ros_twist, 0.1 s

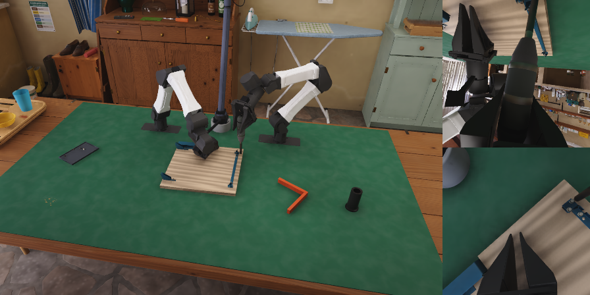R 210 18 30, -44 25 -86, 49 87 0, 12. L 239 118 151, 77 -41 -49, 49 87 3, 35. Camera 1441 267 916, -80 -15 -58, -18 98 0

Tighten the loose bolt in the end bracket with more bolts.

right_twist: {linear: {x: 0.000, y: 0.000, z: 0.000}, angular: {x: 0.00, y: 0.00, z: 0.00}}
right_gripper: {position: 0.012}
left_twist: {linear: {x: 0.008, y: 0.008, z: 0.002}, angular: {x: 0.03, y: -0.04, z: 0.03}}
left_gripper: {position: 0.025}
